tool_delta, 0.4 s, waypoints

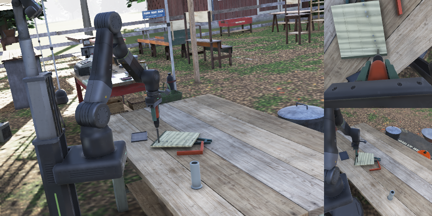R -98 571 1853, 0 100 0, -35 0 -94, 36. Base. Camera 740, -3 27 96, 99 11 0

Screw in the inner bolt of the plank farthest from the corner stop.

R500501505500500500464 B500500500
